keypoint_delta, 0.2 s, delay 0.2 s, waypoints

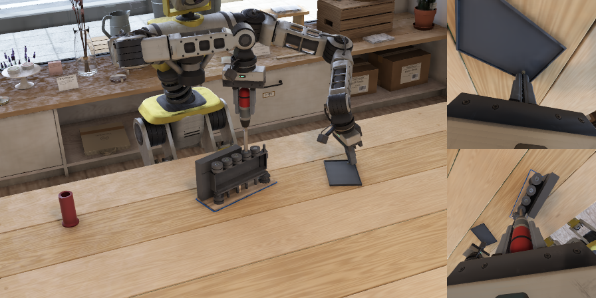R 32 725 1573, 0 100 0, -98 0 22, 31. L 366 970 1699, 26 96 9, -29 -1 96, 2. Base. Camera 1752, -2 47 88, 100 4 0

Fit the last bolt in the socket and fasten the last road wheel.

R499509500492501502511501498 L494449516419508478415509487 B500500500
